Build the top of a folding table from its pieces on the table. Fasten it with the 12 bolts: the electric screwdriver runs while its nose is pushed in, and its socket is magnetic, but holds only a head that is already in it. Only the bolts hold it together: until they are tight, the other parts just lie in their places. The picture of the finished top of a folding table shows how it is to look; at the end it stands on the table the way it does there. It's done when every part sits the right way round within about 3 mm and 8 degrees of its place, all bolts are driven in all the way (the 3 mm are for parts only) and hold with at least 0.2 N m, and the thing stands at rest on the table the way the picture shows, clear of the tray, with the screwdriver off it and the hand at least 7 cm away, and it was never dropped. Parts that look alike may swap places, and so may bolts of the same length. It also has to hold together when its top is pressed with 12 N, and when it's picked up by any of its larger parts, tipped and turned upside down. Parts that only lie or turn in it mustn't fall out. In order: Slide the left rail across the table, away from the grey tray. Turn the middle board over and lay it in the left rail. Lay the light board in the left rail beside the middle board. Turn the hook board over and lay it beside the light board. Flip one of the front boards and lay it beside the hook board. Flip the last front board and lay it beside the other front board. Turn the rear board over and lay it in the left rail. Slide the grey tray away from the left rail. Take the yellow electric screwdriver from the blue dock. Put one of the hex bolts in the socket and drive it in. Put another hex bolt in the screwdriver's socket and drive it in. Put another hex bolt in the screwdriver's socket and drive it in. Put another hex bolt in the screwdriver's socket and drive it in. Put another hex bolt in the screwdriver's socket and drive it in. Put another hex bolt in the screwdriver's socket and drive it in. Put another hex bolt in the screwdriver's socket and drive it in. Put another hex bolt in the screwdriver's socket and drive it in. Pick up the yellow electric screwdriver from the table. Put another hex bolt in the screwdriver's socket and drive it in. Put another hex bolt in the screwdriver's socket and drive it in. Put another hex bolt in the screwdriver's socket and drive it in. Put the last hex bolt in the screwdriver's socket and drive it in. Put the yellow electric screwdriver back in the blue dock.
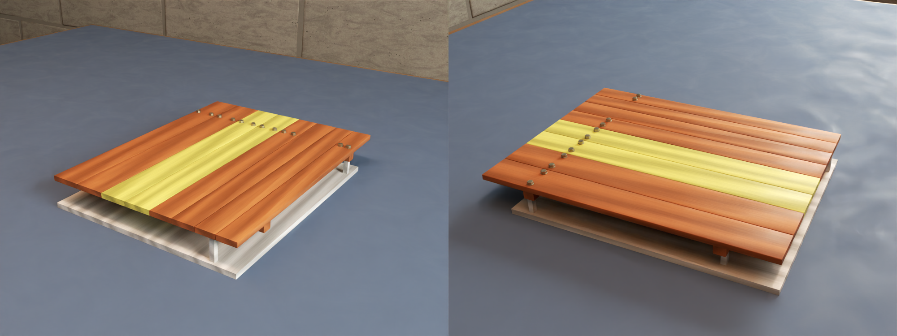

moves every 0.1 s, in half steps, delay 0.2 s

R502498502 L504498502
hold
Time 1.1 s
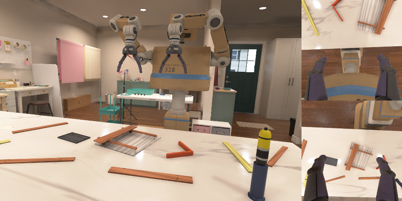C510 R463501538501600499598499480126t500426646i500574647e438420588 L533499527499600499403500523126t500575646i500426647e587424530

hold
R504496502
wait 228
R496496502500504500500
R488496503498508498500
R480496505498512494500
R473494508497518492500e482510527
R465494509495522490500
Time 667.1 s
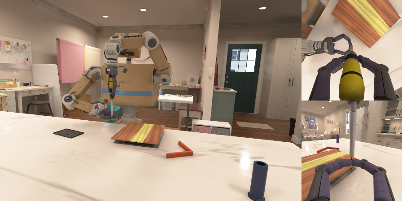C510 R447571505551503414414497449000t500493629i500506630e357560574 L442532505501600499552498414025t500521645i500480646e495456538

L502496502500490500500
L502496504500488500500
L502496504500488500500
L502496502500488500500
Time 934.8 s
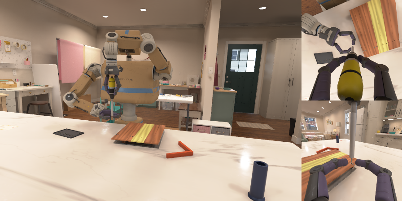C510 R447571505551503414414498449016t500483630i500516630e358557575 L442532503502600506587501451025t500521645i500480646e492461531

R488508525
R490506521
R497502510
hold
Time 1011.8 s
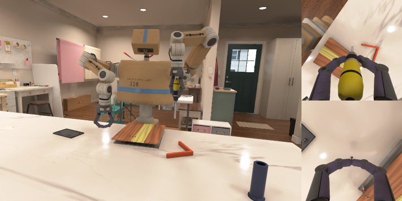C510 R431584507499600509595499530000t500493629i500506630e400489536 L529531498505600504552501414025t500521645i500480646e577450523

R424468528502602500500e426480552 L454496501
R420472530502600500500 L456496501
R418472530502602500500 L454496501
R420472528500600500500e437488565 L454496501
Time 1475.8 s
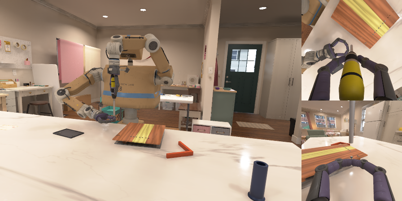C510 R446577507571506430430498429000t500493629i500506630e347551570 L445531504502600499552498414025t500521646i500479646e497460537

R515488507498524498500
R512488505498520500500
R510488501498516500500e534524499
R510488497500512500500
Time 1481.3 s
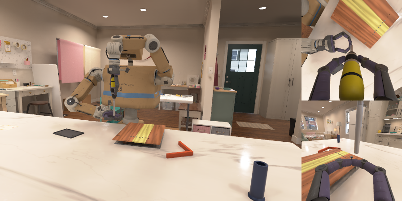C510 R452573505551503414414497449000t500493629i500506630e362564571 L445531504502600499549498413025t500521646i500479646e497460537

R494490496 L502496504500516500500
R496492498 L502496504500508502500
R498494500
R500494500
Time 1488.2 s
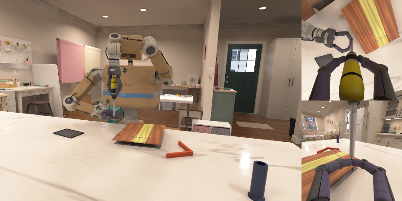C510 R450571504551503414414497449000t500493630i500506630e359563571 L445532502502600500579499438025t500521646i500479646e495465532

hold
hold
hold
hold
hold
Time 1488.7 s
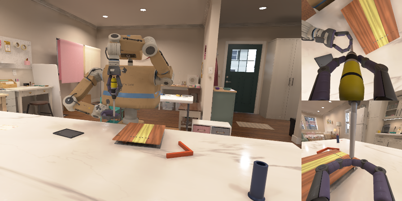C510 R450571504551503414414497449000t500493630i500506630e359563571 L445532502502600500579498438025t500521646i500479646e495465532

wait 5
L504498504500496500500
L504498504500492500500
L502498504500488500500
L502496502500488500500
L502496502500488500500
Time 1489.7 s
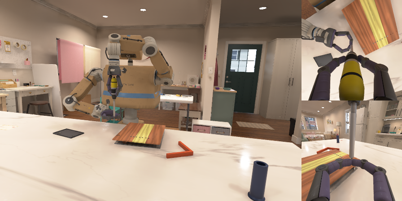C510 R450571504551503414414497449000t500493630i500506630e359563571 L445532502502600500581498441025t500521646i500479646e495465532

L504498504500488500500
L504498504500488500500
L504496504500488500500
L502496502500488500500
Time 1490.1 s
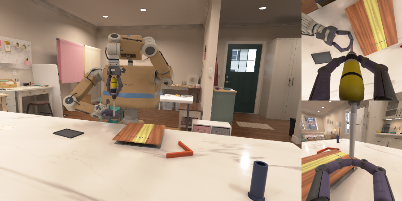C510 R450571504551503414414497449000t500493630i500506630e359563571 L445532502502600500586498449025t500521646i500479646e494465533

L502496502500488500500
L502498504500488500500
L502498504500488502500
L504498504500488502500
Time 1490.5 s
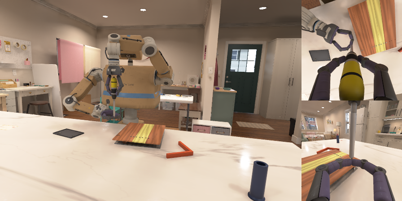C510 R450571504551503414414497449000t500493630i500506630e359563571 L446532502502600500590498457025t500521646i500479646e494465533

L504496502500488500500
L504496502500488500500
L502498504500488500500
L502498504500490500500
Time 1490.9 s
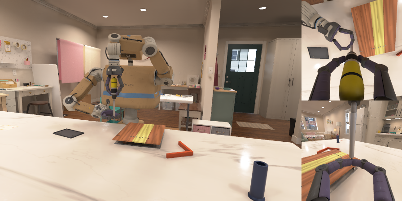C510 R450571504551503414414497449000t500493630i500506630e359563571 L446532501502600500594498465025t500521646i500479646e495465532

L502498502500490500500
L502496502500488500500
L504496504500488500500
L504498504500488500500
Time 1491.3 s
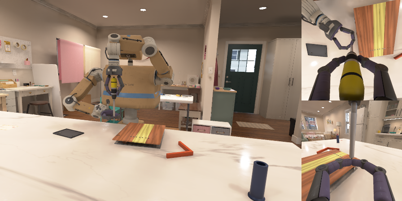C510 R450571504551503414414497449000t500493630i500506630e359563571 L446532501502600501596498473025t500521646i500479646e494466533

L504498504500488500500
L502498504500488500500
L502496504498488500500
L502498502500488500500
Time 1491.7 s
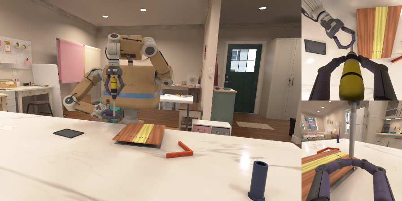C510 R450571504551503414414497449000t500493630i500506630e359563571 L446532501502600501598498482025t500521646i500479646e494466533

L504498502500488500500
L504498504500496500500
L502496504500504502500
hold
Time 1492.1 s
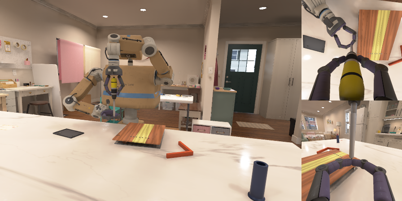C510 R450571504551503414414497449000t500493630i500506630e359563571 L446532501502600501600498490025t500521646i500479646e494466533

L504496502500502500500
hold
hold
L502498504
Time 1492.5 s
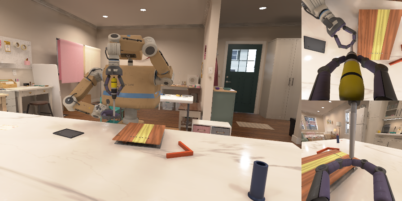C510 R450571504551503414414497449000t500493630i500506630e359563571 L446532501502600501599498488025t500521646i500479646e494465533

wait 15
L502496502500502500500
L502498502500506500500
L502500502498510500500
L504498502498512500500
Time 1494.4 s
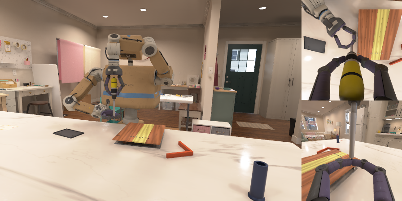C510 R450571504551503414414497449000t500493630i500506630e359563571 L446532501502600501599498487025t500521646i500479646e494465533

L504496504500512500500
L504496504500510500500
L502498504500510500500
L502498502500512500500
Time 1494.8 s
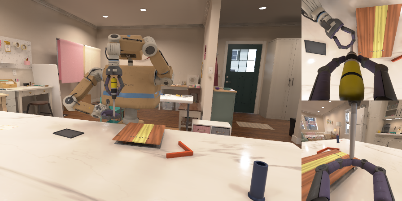C510 R450571504551503414414497449000t500493630i500506630e359563571 L446532501502600500598498478025t500521646i500479646e494465533

L502496502500512502500
L502496502500512502500
Rt500502499 L504496504500512500500
L504498504500512500500
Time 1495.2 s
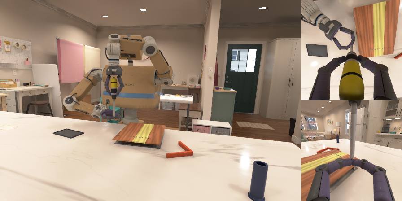C510 R450571504551503414414497449000t500493630i500506630e359563571 L446532501502600500595499470025t500521646i500479646e495465533

L502498504500512500500
L502496502500512500500
L502496502500512500500
L504498504500512500500
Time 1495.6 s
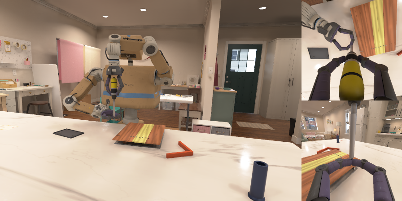C510 R450571504551503414414497449000t500493630i500506630e359563571 L446532502502600500592498462025t500521646i500479646e495464533

L504498504500512500500
L502496502500512500500
L502498502500512500500
L502498504500512500500
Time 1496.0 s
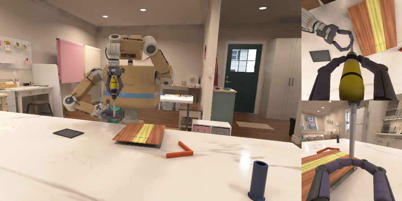C510 R450571504551503414414497449000t500493630i500506630e359563571 L446532502502600500588498453025t500521646i500479646e495464534

L504496504500512502500
L504496502500510502500
L504498502500510500500
L502498504498512500500
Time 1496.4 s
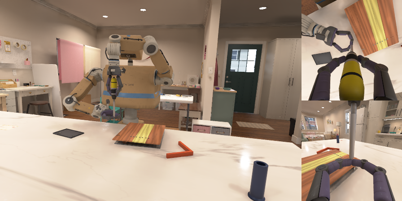C510 R450571504551503414414497449000t500493630i500506630e359563571 L445532502502600500584499446025t500521646i500479646e496464534

L502496504498512500500
L502496502500512500500
L502496502500512500500
L502498502500512500500
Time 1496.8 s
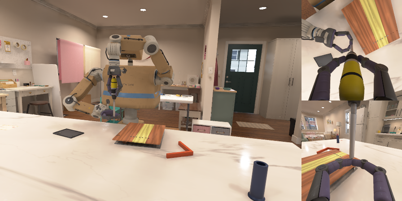C510 R450571504551503414414497449000t500493630i500506630e359563571 L445532502502600499579498439025t500521646i500479646e496463534

L502498504500512500500
L502496504500512500500
L504496502500512500500
L504498502500512500500
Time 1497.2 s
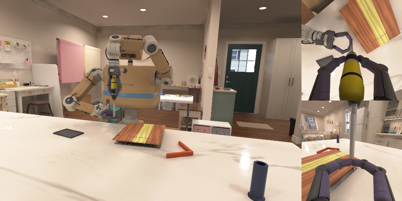C510 R450571504551503414414497449000t500493630i500506630e359563571 L445533503502600500573498432025t500521646i500479646e496463534

L502498504500512500500
L502496504500512500500
Ri500495497 L502496502500512500500
L502498502500512502500
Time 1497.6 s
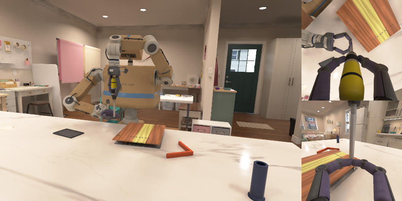C510 R450571504551503414414497449000t500493630i500506630e359563571 L445533503502600499568498426025t500521646i500479646e496462535

L502498502500510502500
L504496502500510500500
Rt500502498 L502496504500512500500
L502498504500512500500
